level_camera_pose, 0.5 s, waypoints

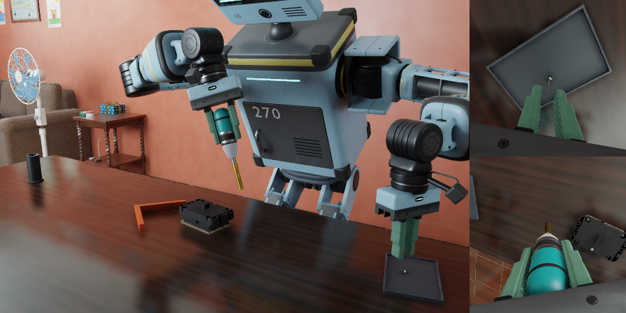R -17 188 917, 25 94 -22, -95 28 12, 35. L 313 367 733, 0 100 -1, -90 0 -43, 17. Base. Camera 414, 0 25 97, 100 1 0
R496547479525594478405528512035 L578592433500600499410500457017 B500500500

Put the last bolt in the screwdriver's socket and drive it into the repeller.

R496547479525594478405528512000 L578600434500600499409500458010
